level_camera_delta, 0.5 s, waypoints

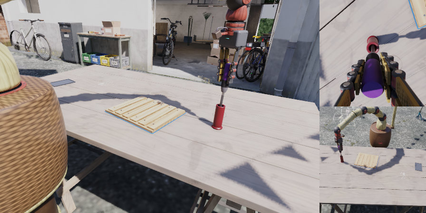R 276 206 767, 2 100 1, -48 0 88, 30. Base. Camera 437, 2 41 91, 100 -4 0

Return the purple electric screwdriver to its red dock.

R496552502500500500470 B500499500
